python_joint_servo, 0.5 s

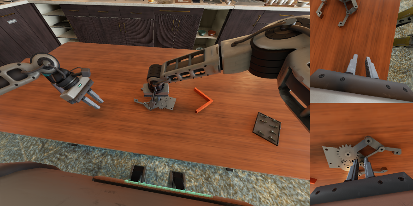R joints 96 -2 -121 81 -99 57 -101, 479 55 802, 30 4 -95, -16 99 -1, 17. L joints 26 78 -32 112 -80 78 -64, 360 302 863, 0 -43 -90, -100 0 0, 24. Torso joints 366. Base. Head 8 52. Camera 114 10 1231, 61 8 -79, 14 -99 0
right.servo_j([1.669, -0.028, -2.104, 1.419, -1.720, 0.987, -1.755])
right.gripper.move(0.017)
left.servo_j([0.448, 1.355, -0.552, 1.963, -1.394, 1.356, -1.117])
left.gripper.move(0.024)
torso.move(0.366)
base.move(0.000, 0.000, 0.000)
head.move(0.138, 0.908)

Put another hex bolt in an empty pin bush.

right.servo_j([1.746, 0.107, -2.046, 1.550, -1.655, 1.009, -1.724])
right.gripper.move(0.020)
head.move(0.138, 0.907)
